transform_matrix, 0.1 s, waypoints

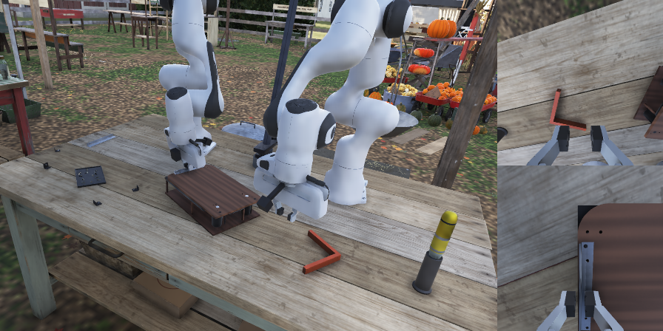R 340 -160 91, -15 5 -99, 38 92 -1, 10. L 560 300 176, 0 1 -100, -26 -97 0, 24. Camera 1263 511 648, -82 -38 -43, -45 89 8
right matrix: -0.911 0.381 -0.155 0.340 0.378 0.924 0.049 -0.160 0.162 -0.014 -0.987 0.091; gripper: 0.010
left matrix: 0.965 -0.262 -0.003 0.560 -0.262 -0.965 0.005 0.300 -0.004 -0.004 -1.000 0.176; gripper: 0.024

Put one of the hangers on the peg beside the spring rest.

right matrix: -0.913 0.381 -0.143 0.341 0.377 0.925 0.058 -0.161 0.154 -0.001 -0.988 0.097
left matrix: 0.965 -0.262 -0.002 0.560 -0.262 -0.965 0.005 0.300 -0.004 -0.004 -1.000 0.177
